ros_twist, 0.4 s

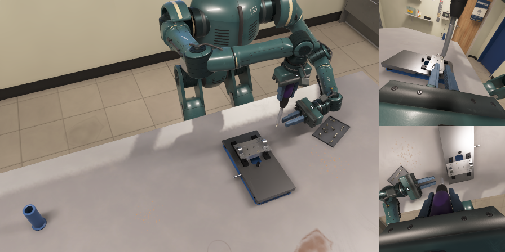R 435 43 285, -1 0 -100, 1 -100 0, 35. L 432 87 129, 4 -99 -12, -100 -5 2, 13. Base. Camera 1119 -560 1091, -62 23 -75, 35 94 0

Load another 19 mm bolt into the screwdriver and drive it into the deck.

right_twist: {linear: {x: 0.054, y: -0.180, z: -0.018}, angular: {x: 0.00, y: 0.00, z: 0.00}}
right_gripper: {position: 0.000}
left_twist: {linear: {x: -0.017, y: 0.184, z: -0.044}, angular: {x: 0.95, y: 0.69, z: 0.25}}
left_gripper: {position: 0.016}
cmd_vel: {linear: {x: 0.000, y: 0.000}, angular: {z: 0.000}}
